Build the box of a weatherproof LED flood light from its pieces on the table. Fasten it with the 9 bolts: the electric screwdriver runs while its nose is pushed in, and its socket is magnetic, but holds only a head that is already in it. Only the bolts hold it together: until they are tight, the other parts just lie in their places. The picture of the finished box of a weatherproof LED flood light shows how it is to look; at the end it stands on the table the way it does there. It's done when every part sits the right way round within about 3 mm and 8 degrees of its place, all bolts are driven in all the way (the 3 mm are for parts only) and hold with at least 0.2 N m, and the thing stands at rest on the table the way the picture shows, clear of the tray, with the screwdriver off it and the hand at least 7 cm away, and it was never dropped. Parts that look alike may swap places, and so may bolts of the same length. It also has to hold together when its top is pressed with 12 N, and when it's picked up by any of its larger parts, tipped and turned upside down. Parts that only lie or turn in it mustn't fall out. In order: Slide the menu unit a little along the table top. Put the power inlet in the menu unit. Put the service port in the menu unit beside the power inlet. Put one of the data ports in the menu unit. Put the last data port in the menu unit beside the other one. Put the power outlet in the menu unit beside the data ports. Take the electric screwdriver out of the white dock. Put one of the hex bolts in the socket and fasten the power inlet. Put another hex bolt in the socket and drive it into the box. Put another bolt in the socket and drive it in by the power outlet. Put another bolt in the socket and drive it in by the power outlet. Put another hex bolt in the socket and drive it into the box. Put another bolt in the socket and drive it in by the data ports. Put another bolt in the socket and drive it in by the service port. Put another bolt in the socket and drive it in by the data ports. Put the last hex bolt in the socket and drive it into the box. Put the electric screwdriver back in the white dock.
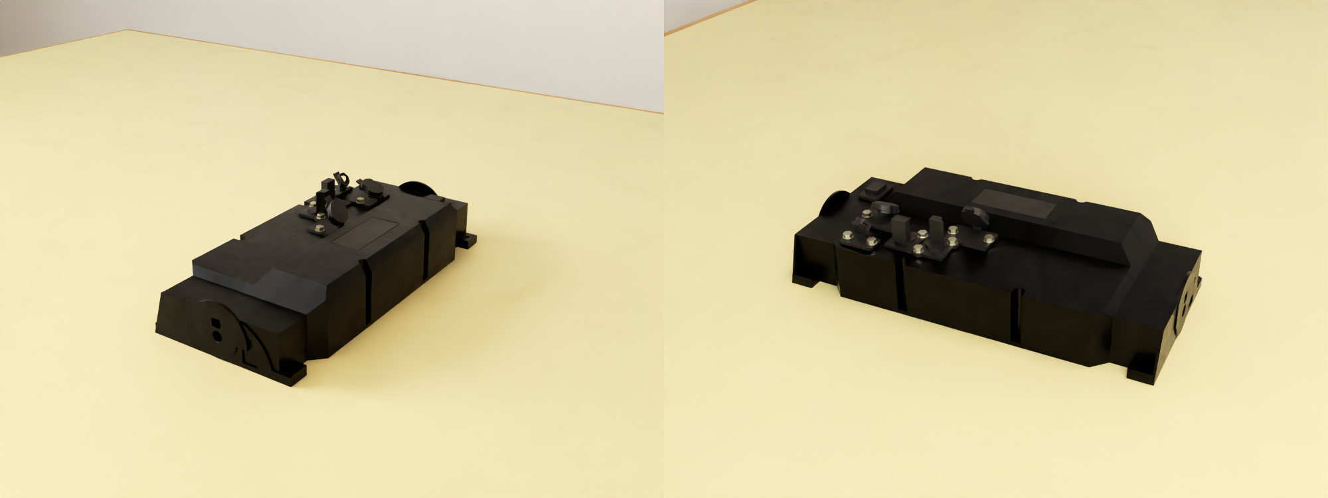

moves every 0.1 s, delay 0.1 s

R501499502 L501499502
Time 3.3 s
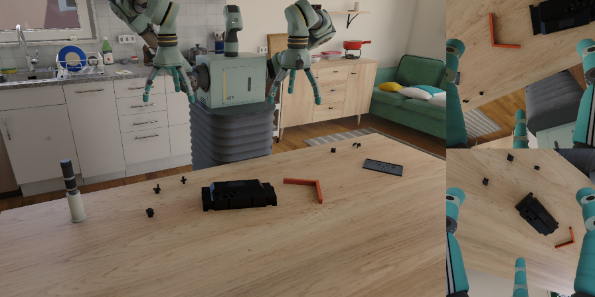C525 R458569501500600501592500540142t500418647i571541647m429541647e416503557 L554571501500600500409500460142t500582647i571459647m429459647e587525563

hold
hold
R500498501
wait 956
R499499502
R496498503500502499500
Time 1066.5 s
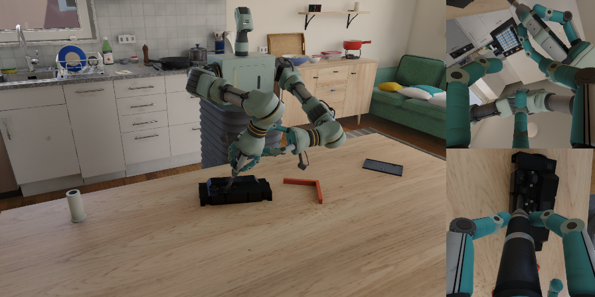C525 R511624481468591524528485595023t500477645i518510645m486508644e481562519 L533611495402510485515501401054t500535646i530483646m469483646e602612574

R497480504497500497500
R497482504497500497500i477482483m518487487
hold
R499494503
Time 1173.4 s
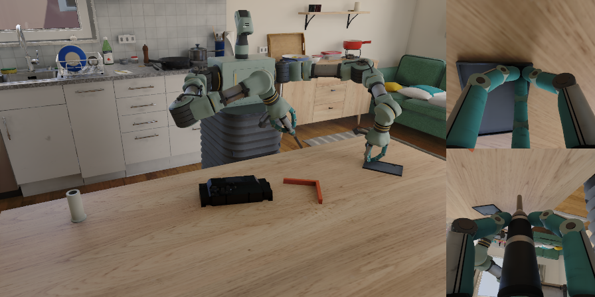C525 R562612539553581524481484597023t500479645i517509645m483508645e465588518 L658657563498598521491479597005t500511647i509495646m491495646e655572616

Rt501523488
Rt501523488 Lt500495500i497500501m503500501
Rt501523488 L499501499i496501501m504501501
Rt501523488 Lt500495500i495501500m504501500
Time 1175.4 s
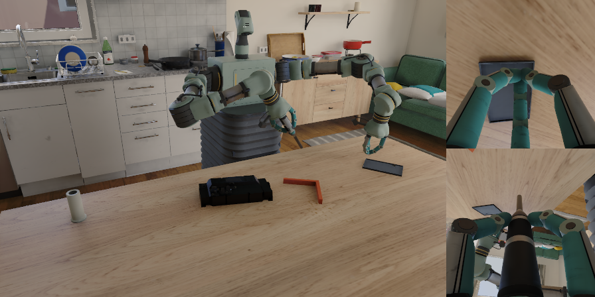C525 R562612539553581524481484597023t500479645i517509645m483508645e465588518 L652646561494598517502483599000t500507647i504497646m496497646e655567618

Rt501523488 L444493495485528517500
Rt501523487 L442494495483529516500
Rt501523487 L442495495482529515500
Rt501523488 L441496495481529514500
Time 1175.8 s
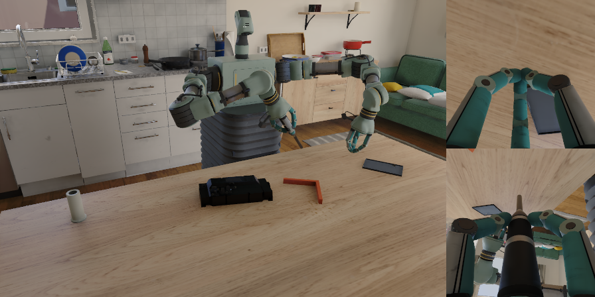C525 R562612539553581524481483597023t500479645i517509645m483508645e465588518 L633644559479598504535504594000t500507647i504497646m496497646e658568624

Rt501523488 L441497495479529513500
Rt501523488 L440497495478528513500
Rt501523488 L439497495476527512500
Rt501523488 L440497495476526511500e500517498
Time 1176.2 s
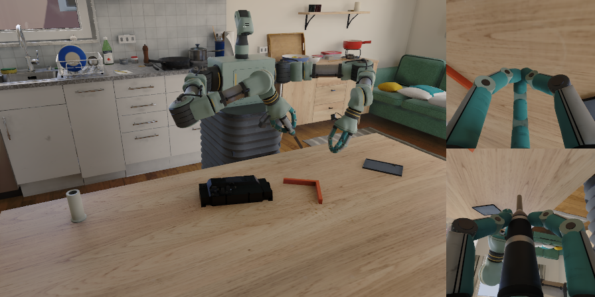C525 R562612539553581524481483597023t500479645i517509645m483508645e465588518 L613643557463592491562532572000t500507647i504497646m496497646e659574627

Rt501523488 L442497494476524509500
Rt501523488 L446497494479521507500
Rt501523487 L454497493484515505500
Rt501523488 L463498493489510503500
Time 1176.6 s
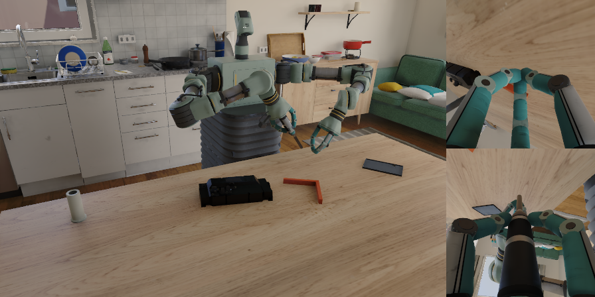C525 R562612539553581524481483597023t500479645i517509645m483508645e465588518 L593642554450584479573554541000t500507647i504497646m496497646e659579626

Rt501523488 L474498494
Rt501523488 L484498496
Rt501523488 L492498498
Rt501523488 L496498500
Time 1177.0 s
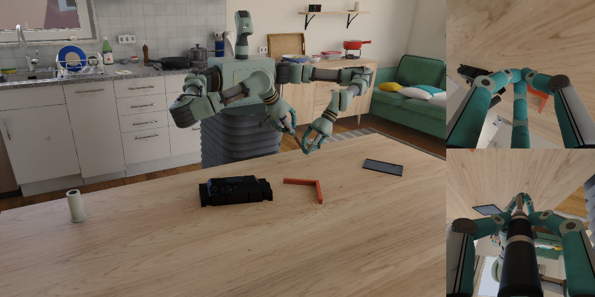C525 R562612539553581524481483597023t500479645i517509645m483508645e465588518 L584642552447581477575558533000t500507647i504497646m496497646e657581621

Rt501523488
Rt501523488
Rt501523488
Rt501523488
Rt501523488
Rt501523488
Rt501523488
Rt501523488
Rt501523488
Rt501523488
Rt501523488
Rt501523488
Rt501523488
Rt501523488
Rt501523488
Rt501523488
Rt502523488
Rt502523488
Rt502523488
Rt502523488
Rt502523488
Rt502523488
Rt502523488
Rt502523488
Rt502523488
Rt502523488
Rt502523488
Rt502523488
Rt502523488
Rt502523488m519486487
Rt502523488
Rt502523488
Rt502523487
Rt502523487
Rt502523488
Rt502523488
Rt502523488
Rt502523488
Rt502523488
Rt502523488
Rt502523488
Rt502523488
Rt502523488
Rt502523488
R499498501500499500500t502523488
R499499502499497499500t502523488
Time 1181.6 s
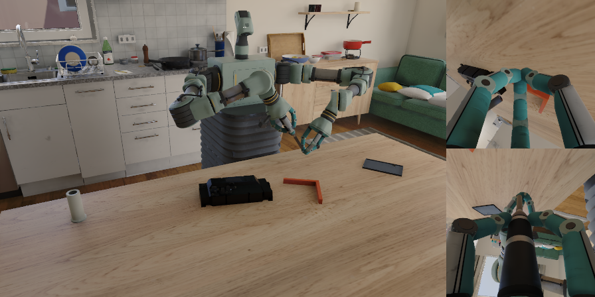C525 R562612539553581524481483597023t500479645i517509645m483508645e465588518 L584642552447581476574558533000t500507647i504497646m496497646e657581621

R500501503497494498500t502523488
R501503507493489497500t502523487
R502504510489484495500t502523487
R503504514486480494500t502523488
